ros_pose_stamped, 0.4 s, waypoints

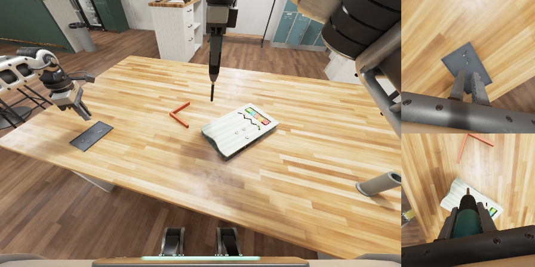R 558 -44 303, 0 0 -100, 99 -16 0, 34. L 522 451 102, 0 -1 -100, -94 -34 1, 14. Base. Head 0 50. Camera 117 -1 472, 64 0 -77, 0 -100 0
right_pose: {position: {x: 0.5579, y: -0.0445, z: 0.3030}, orientation: {x: -0.762, y: -0.647, z: -0.002, w: 0.001}}
right_gripper: {position: 0.0341}
left_pose: {position: {x: 0.5218, y: 0.4507, z: 0.1017}, orientation: {x: 0.819, y: -0.574, z: 0.000, w: 0.003}}
left_gripper: {position: 0.0141}
base: {forward: 0.0000, left: 0.0000, turn_left: 0.000}
head: {pan: 0.000, tilt: 0.872}

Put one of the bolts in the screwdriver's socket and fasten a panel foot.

right_pose: {position: {x: 0.5569, y: -0.0465, z: 0.3050}, orientation: {x: -0.765, y: -0.644, z: -0.001, w: 0.002}}
right_gripper: {position: 0.0004}
left_pose: {position: {x: 0.5238, y: 0.4487, z: 0.1017}, orientation: {x: 0.818, y: -0.575, z: 0.000, w: 0.003}}
head: {pan: 0.001, tilt: 0.870}
